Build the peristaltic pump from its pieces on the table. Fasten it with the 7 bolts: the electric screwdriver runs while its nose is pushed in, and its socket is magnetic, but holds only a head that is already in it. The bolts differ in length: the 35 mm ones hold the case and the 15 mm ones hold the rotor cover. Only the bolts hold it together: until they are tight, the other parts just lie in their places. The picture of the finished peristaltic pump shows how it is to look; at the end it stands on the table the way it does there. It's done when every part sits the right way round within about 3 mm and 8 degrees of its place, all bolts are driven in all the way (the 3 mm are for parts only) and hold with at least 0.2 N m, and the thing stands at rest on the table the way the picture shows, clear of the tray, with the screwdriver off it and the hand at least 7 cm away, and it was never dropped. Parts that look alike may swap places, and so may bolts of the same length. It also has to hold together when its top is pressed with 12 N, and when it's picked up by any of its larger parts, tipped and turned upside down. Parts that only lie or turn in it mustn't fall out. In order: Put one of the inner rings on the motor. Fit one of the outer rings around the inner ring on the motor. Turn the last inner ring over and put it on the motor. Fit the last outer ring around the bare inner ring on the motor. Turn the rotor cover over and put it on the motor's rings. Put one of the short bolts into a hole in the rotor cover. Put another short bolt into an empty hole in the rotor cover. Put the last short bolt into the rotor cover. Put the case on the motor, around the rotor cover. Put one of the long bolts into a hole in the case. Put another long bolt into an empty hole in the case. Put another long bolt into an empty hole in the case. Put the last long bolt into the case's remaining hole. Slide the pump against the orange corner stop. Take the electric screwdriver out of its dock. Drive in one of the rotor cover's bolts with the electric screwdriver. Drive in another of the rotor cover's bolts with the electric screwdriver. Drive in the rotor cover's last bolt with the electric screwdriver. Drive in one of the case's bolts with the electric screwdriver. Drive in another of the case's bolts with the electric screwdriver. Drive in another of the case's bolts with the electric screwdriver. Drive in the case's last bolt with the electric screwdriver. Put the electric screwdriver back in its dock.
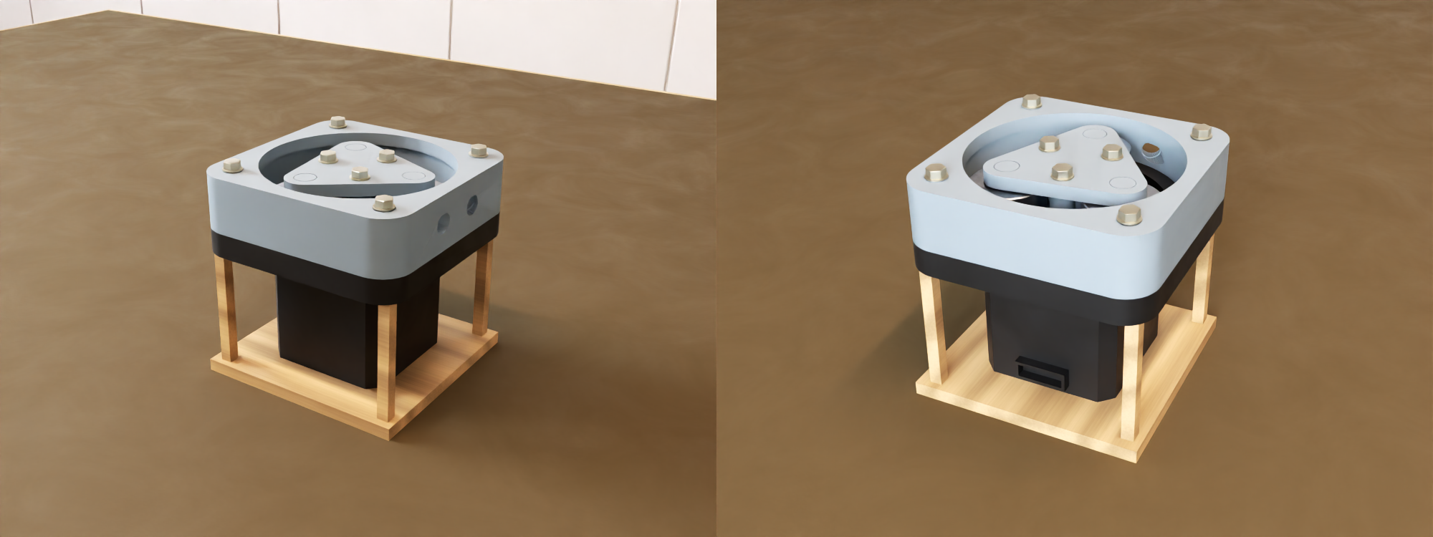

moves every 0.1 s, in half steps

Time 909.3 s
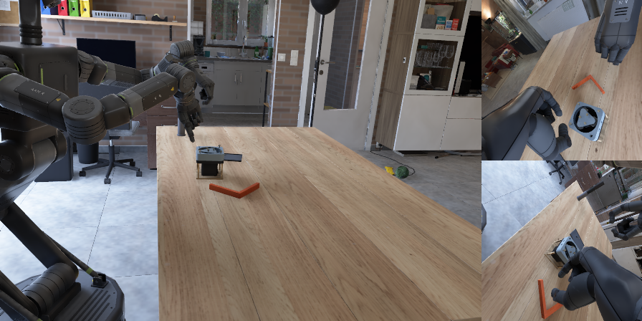C518 R466579567530595495482511598011t515529625i515566625m506543574r490540566l478539560e407554493 L467564623499600499413500550006t517468606i518438607m506457574r490460566l478461559e402552687

hold
hold
hold
hold
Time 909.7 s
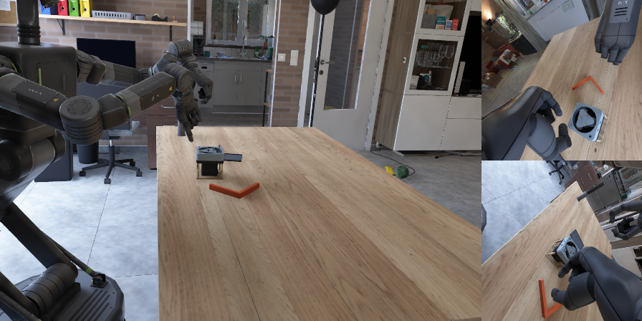C518 R465579566531595495482511598011t515529625i515566625m506543574r490540566l479539560e407554492 L466563623499600499413500550006t517468606i518438607m506457574r490460566l478461559e402552687

hold
hold
hold
hold
hold
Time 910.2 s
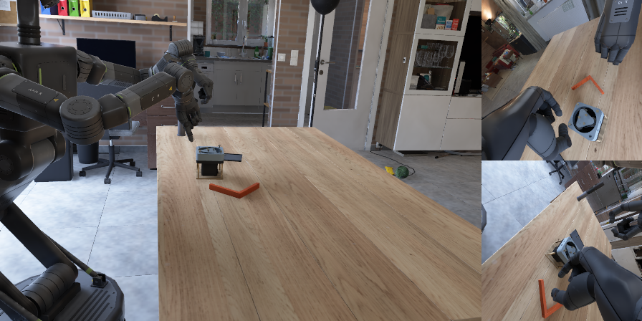C518 R465579566531595495482511598011t515529625i515566625m506543574r490540566l478539560e407554492 L466563623499600499413500550006t517468606i518438607m506457574r490460566l478461559e402552687

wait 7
L499498497500498500500t500499500
L505500496498496503500t501496499i501503499m500500499r500500499l500500499
L513504495497492508500t501493497i501507497m500500497r500500497l501500497
L521508495498486510500t501492496i501508496
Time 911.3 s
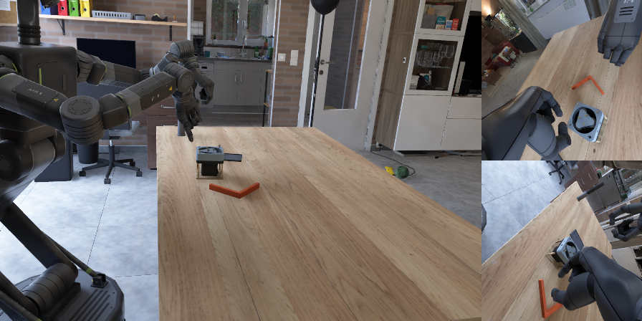C518 R465579566531595495482511598011t515529625i515566625m506543574r490540566l478539560e407554492 L467564622498600498413499548003t518466606i518440607m506457574r490460565l478461559e403552686

L529512493495480514500t501494498i501505498m500500497r500500497l501499497
L537516492495476518500t499505503i499495503m500500502r500500502l500500502
L543518491494472520500i499494504r500500502
L543520491494470520500l500500503
